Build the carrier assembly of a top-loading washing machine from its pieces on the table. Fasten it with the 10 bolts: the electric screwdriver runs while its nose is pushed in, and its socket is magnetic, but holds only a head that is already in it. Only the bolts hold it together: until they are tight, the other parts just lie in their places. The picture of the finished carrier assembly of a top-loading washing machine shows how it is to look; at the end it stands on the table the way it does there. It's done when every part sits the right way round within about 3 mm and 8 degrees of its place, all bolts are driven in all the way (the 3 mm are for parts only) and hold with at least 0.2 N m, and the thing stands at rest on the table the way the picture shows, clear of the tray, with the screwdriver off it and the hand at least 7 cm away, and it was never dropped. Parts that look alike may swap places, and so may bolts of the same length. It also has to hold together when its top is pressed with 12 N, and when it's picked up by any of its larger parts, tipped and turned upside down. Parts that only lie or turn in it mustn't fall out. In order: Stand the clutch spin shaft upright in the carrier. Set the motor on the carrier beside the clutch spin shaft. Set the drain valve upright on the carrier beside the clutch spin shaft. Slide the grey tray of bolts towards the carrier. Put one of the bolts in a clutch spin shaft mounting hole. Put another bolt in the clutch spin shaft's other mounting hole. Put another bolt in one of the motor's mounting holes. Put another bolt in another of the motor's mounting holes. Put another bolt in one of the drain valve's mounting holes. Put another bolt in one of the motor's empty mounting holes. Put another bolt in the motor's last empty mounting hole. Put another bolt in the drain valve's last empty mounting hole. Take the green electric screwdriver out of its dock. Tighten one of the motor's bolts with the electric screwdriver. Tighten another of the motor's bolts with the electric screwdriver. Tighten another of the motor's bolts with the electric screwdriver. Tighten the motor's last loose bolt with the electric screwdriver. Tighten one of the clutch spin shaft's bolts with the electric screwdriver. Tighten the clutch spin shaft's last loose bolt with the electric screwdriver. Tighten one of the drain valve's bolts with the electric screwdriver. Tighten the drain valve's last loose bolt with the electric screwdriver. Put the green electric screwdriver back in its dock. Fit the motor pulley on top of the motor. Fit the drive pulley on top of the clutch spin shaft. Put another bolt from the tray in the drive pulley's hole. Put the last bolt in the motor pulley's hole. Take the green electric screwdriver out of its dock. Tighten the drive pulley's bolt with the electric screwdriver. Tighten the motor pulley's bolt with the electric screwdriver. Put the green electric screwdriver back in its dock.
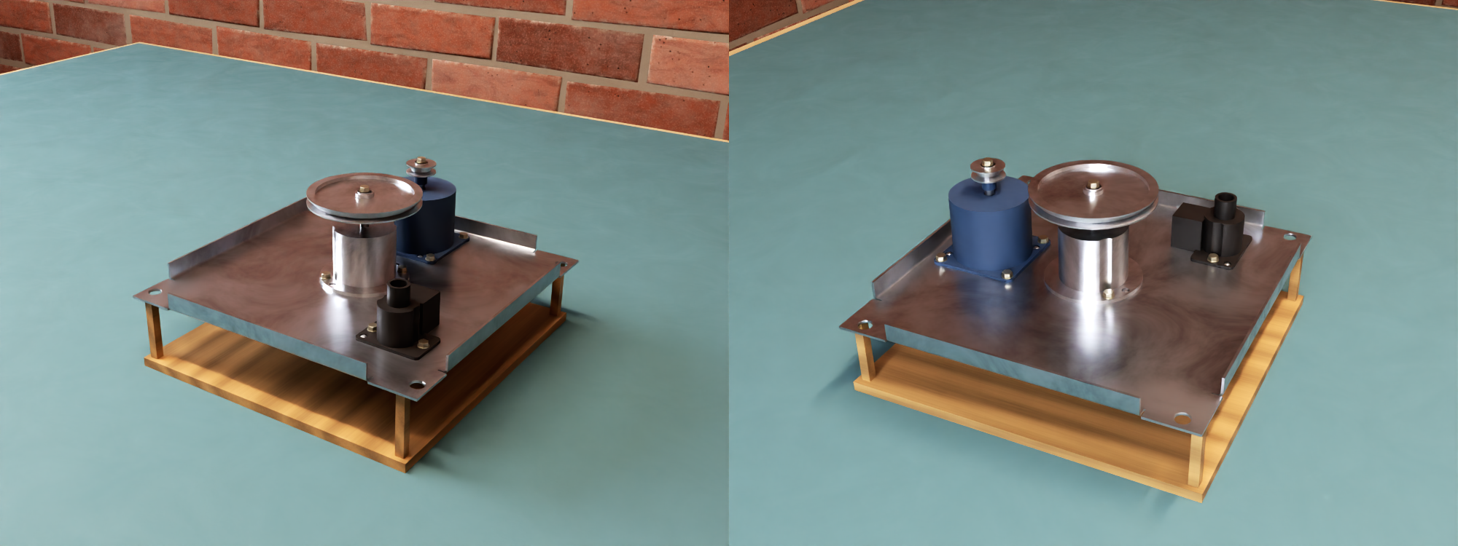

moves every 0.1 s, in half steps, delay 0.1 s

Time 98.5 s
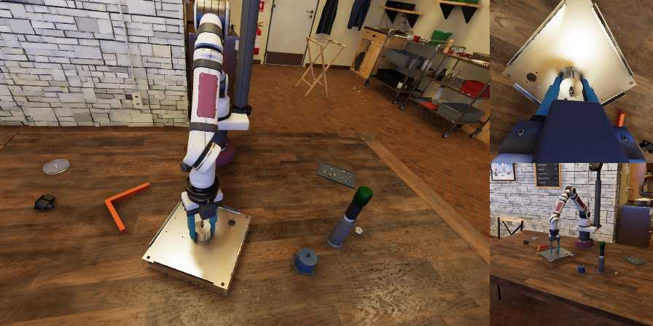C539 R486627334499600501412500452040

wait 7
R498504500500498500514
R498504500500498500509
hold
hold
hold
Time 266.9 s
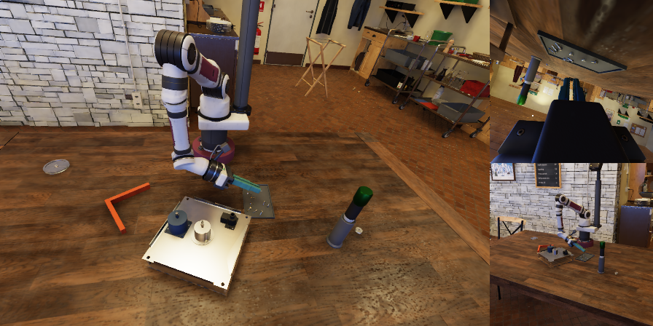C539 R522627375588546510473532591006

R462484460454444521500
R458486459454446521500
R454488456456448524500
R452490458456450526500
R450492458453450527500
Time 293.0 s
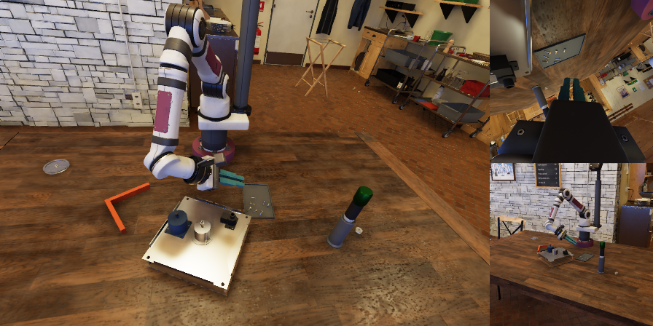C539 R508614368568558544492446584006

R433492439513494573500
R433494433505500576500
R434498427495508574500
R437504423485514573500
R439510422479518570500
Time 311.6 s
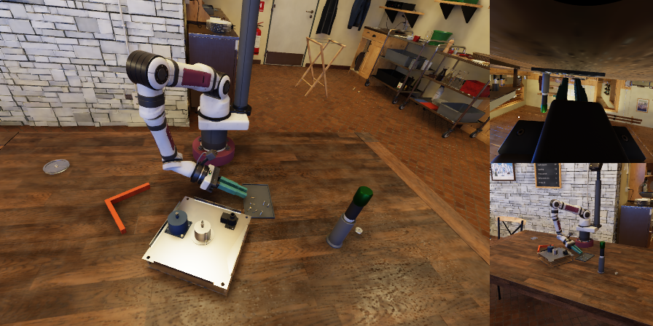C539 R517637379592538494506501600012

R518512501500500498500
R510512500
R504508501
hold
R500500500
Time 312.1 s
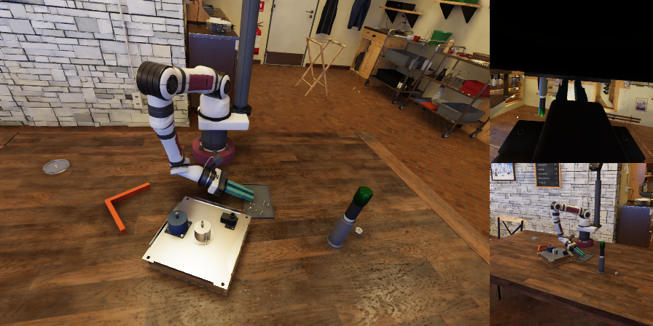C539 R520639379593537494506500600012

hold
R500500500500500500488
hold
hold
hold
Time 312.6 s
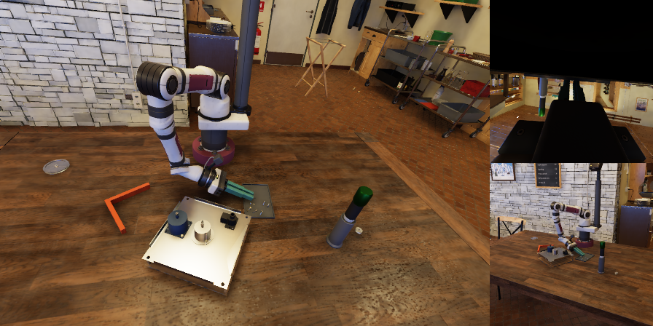C539 R520639379593537494506500600006

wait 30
R500496500
R499486496495498503500
R493474491489498508500
R486464484477496515500
R478456474464492521500
R473454465453486529500
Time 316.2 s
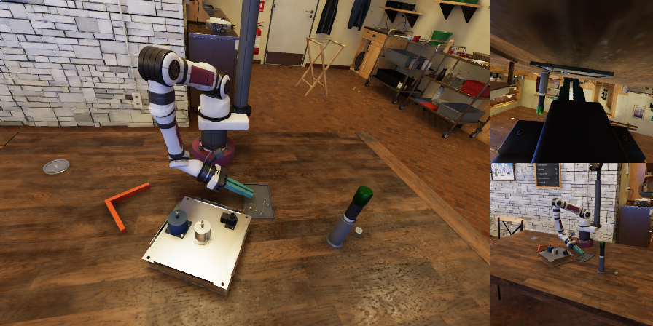C539 R518633377589544491503513599006

R468454461448480536500
R462458460447476540500
R457466461449474541500
R455472461453470543500
R453476462458466546500
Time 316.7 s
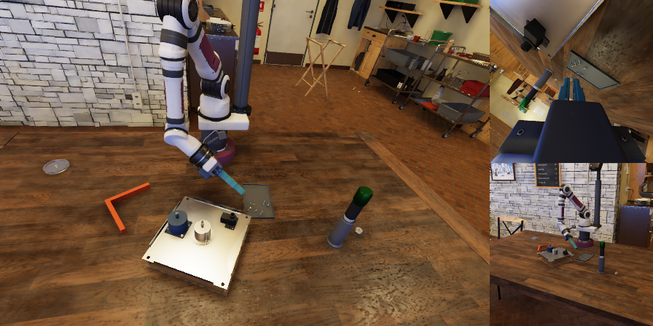C539 R509622368574565483476549584006

R449478464462464547500
R444482467466460547500
R440486468472456548500
R436490468478452549500
R432494469484450548500
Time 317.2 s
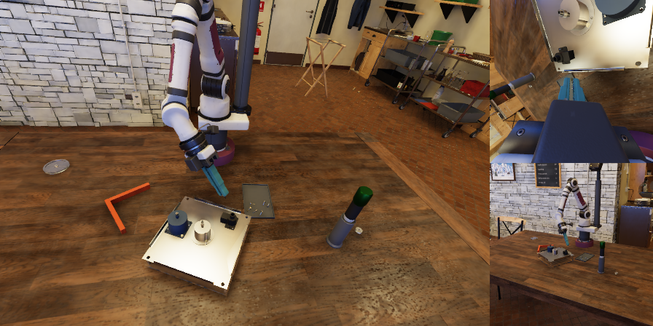C539 R494616358545587480425549544006

R430496471489448547500
R427500475495444546500
R424508478501442543500
R426518482506446539500
R433526486511450534500
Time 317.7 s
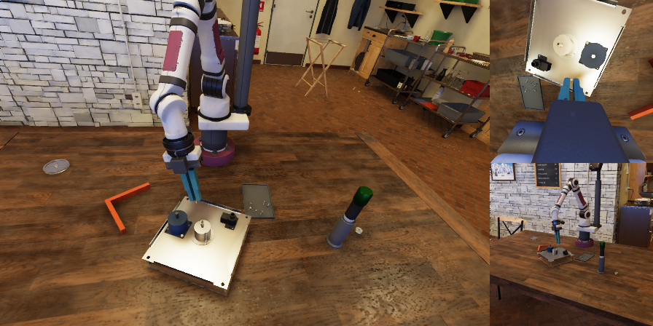C539 R477616351519597489402519500006

R448532486512458528500
R466534487509472520500
R483528489504484511500
R495518493
R499510496
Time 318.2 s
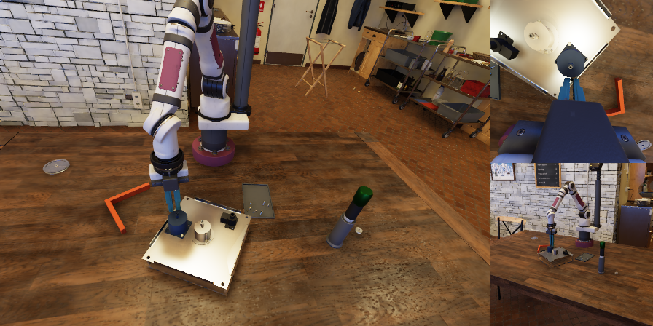C539 R465623347500600499405500468006

hold
hold
hold
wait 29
R502504500
R502508498
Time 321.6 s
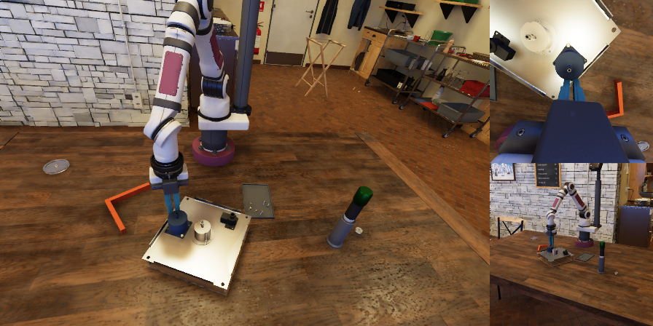C539 R465624347500600499405500468006

hold
R500504498
R500504500
R500506502
R500506502
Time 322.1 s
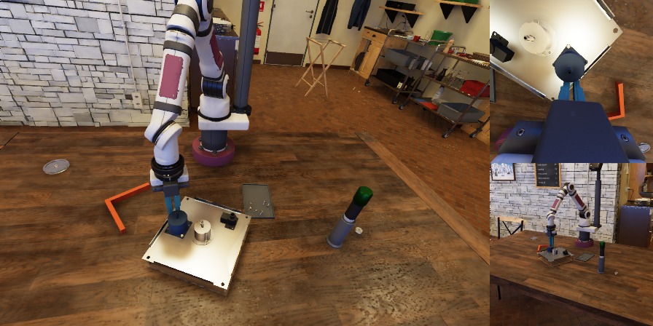C539 R466626347500600499405500468006

R500504502
R500504502
hold
hold
hold
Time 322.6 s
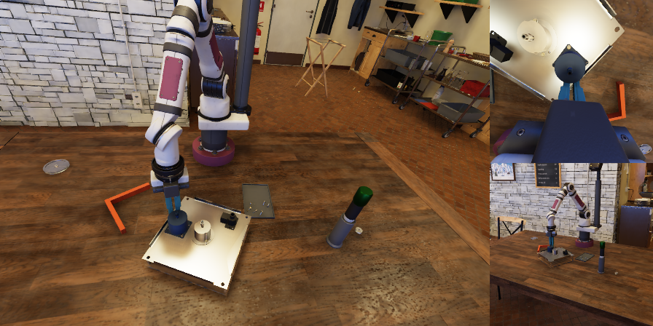C539 R466627347500600499405500468006

hold
hold
hold
hold
R498500500502500500514
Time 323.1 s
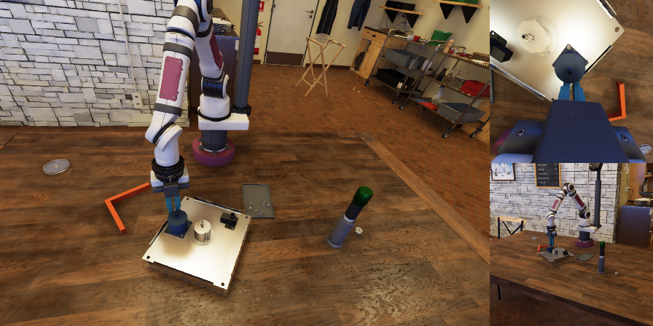C539 R466627347500600499405500468006

R498500500502500500504
hold
hold
hold
hold
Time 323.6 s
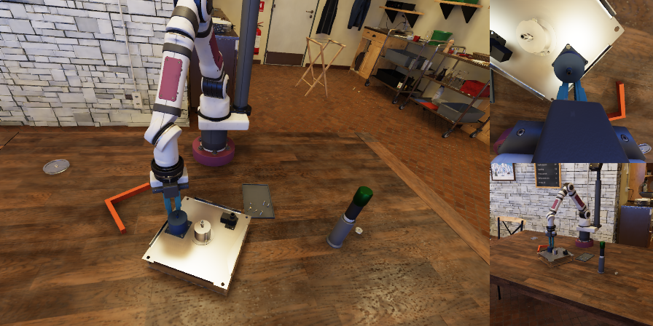C539 R465627347500600500405500468010

hold
hold
hold
hold
hold
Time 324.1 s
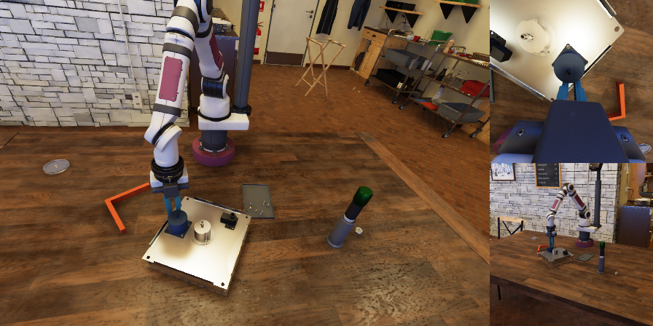C539 R465627347500600500405500468010

hold
hold
hold
hold
hold
hold
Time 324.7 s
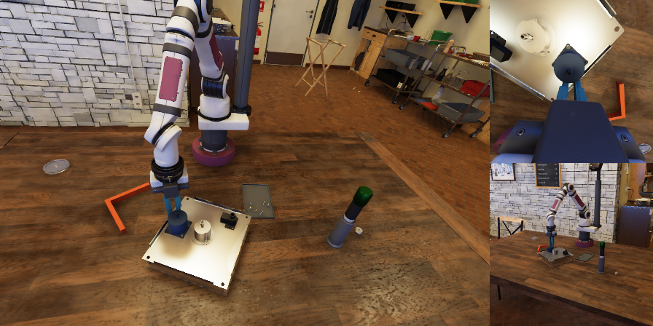C539 R465627347500600500405500468010

hold
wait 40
R499498504
R499494506
R503482509500498500500
R510470512502494500500
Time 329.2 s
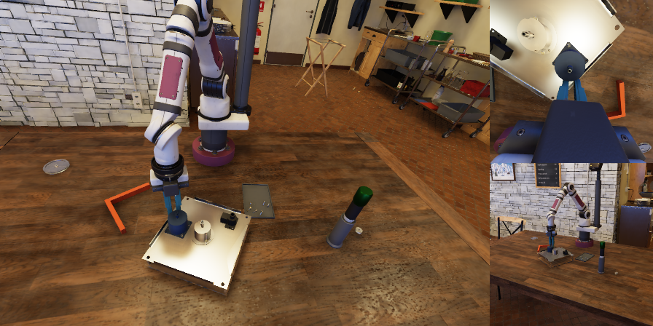C539 R466625348500600499405500468010

R529458511506488503500
R547450507508482503512
R564446504510476504500
R576450504511472506500
R584460505513470506500
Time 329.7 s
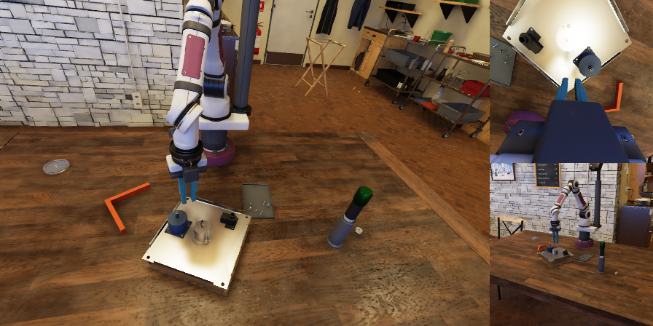C539 R477613350496600505411499454020

R588474508513468506500
R591488516513466508500
R592498522513464508500
R591508526511466508500
R591518528511466510500
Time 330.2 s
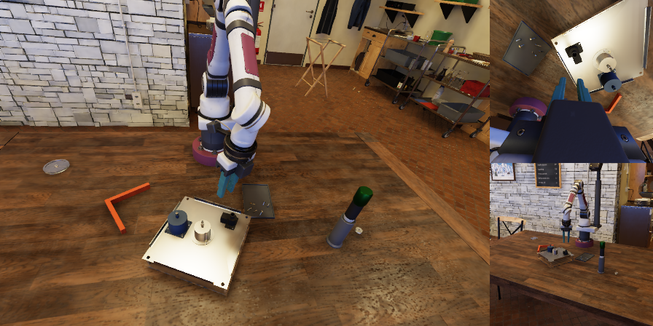C539 R501609354485598513430498429022

R588526532511466510500
R584534535509466509500
R575542538509468509500
R569548541507470507500
R562558542507472507500
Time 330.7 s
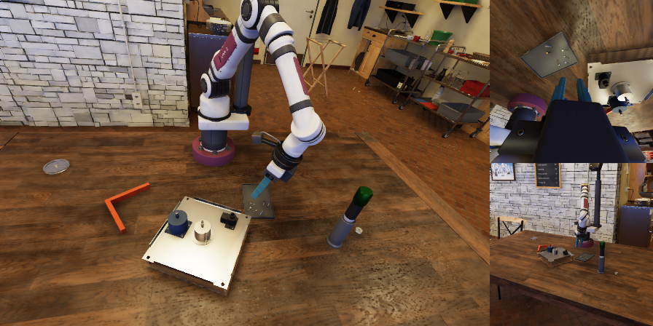C539 R524618364469594514457499410022

R555564539505476507500
R545562535503480507500
R534554530503484505500
R521538521504490503500
R512522512502494500500
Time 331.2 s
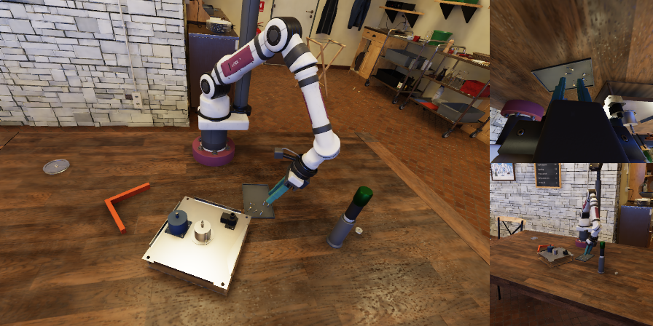C539 R534633373460591511472500404022

hold
R502504500
hold
hold
hold
hold
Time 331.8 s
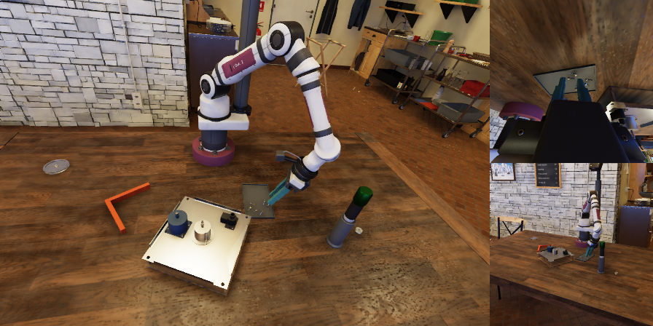C539 R535634374461591511474500404022

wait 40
R498502502500502500500
R491506503500506500500
R483510505500508500500
R474514508500512500500
R474516508500512500500
R483518505
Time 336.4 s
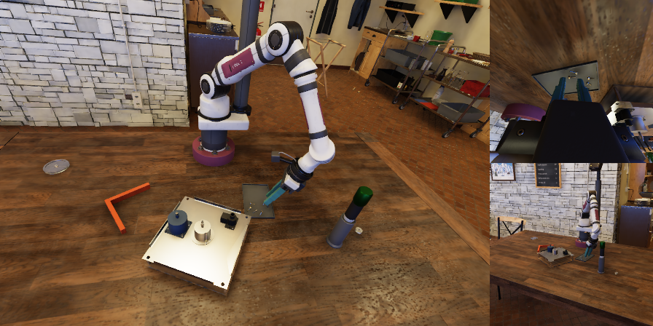C539 R531636375462591514466500406022

R491518503500504500500
R496514501
R498508500
R500504500
hold
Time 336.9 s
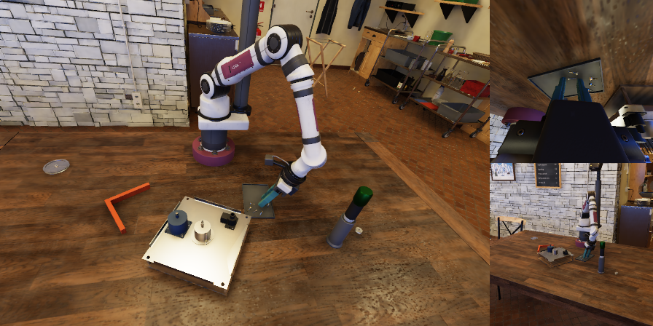C539 R529640375462591515464500407022

hold
R500500500500498500478
hold
hold
hold
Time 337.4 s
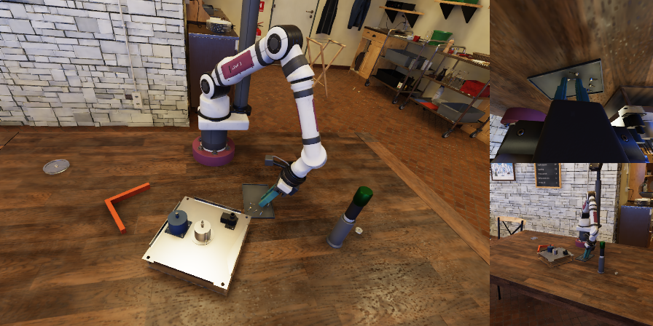C539 R529640375462591515465500406016

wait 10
R500496500500502500500
R500490500500504500500
R495486507500516500500
R485486518500534500500
R477492529500552500500
R476500535500562500500
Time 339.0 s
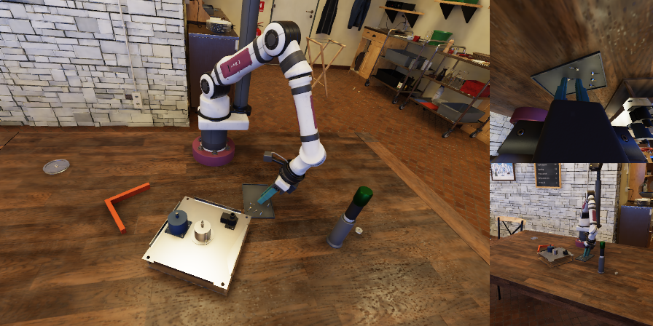C539 R527637378465592521449500414016

R482506528500552500500
R487512516502534500500
R493512507502516500500
R498510502500504500514
R500506498500500500507
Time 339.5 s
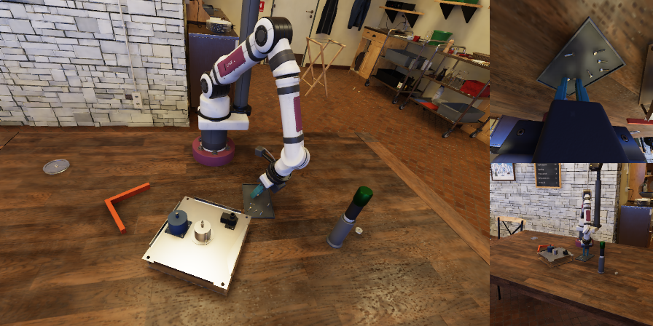C539 R523639383474591532423500436016

hold
hold
hold
hold
hold
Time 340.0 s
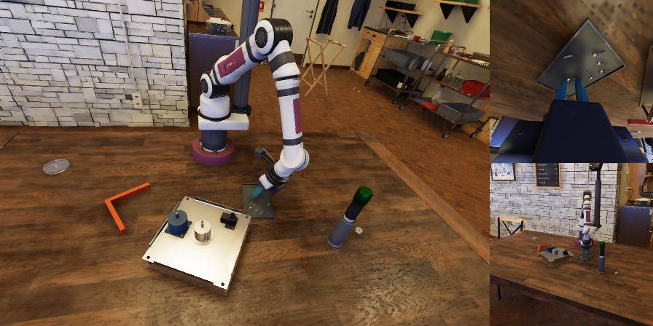C539 R523640382474591532423500436018

hold
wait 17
R500498500
R500496500498498500500
R502492500498490502500
R502488502495480503500
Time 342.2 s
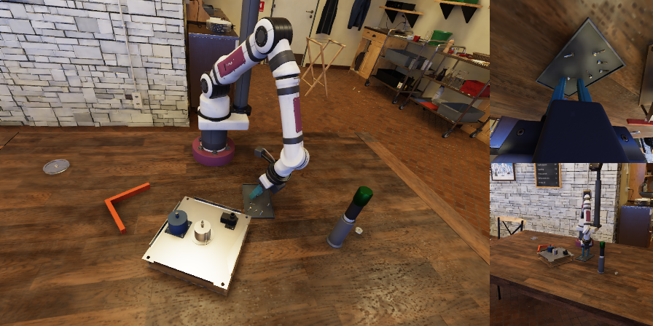C539 R524639382473591530425499434023

R503486505493464505500
R507490505493448509489
R512494504492438513500
R512496504491432517500
R513496506493430519500
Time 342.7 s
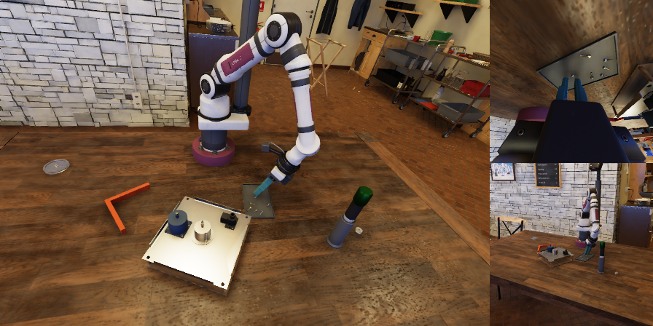C539 R525637384457590509459490409012

R513494506496430524500
R515494506498432528500
R515494506499436532500
R515494506499438534500
R515492508500440536500
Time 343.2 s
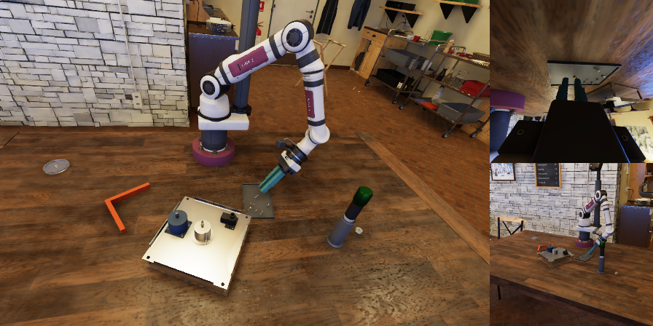C539 R529636386441576474524486404012

R513492508500446538500
R513494508501456535500
R509496505500468524500
R506496503500482514500
R502498500501492508500
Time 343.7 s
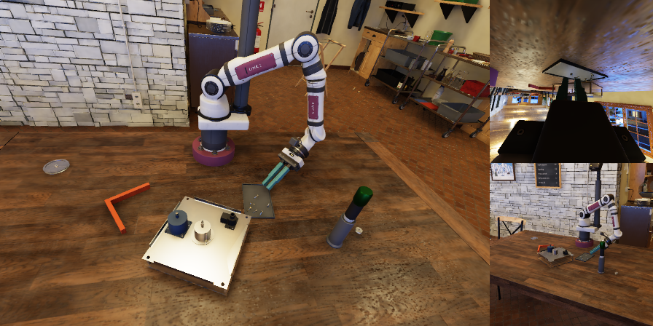C539 R532634388437558448563499423012

hold
R500500500
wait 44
R496502497
R487504492
R478508484
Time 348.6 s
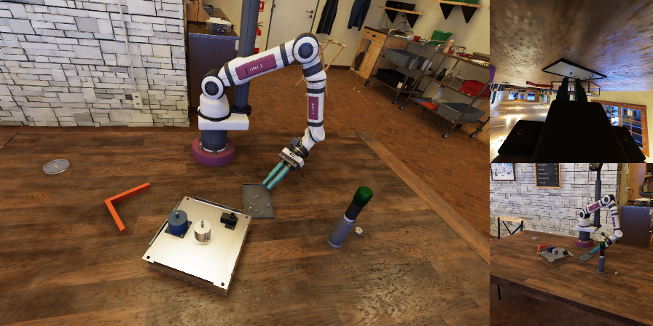C539 R531634388437557448564501423012

R471510477500502500500
R471512477
R478516484
R487518490
R493516495
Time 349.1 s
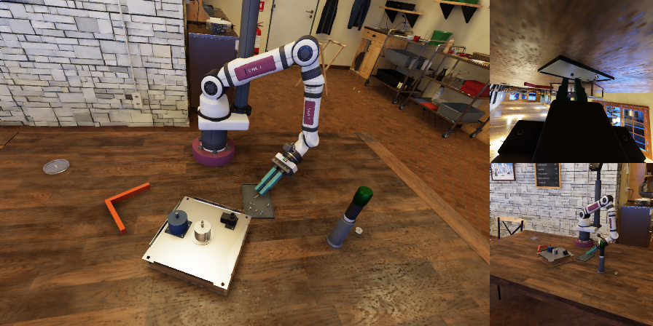C539 R525638383436557449563501423012

R496510497
hold
hold
R500500500500500500488
hold
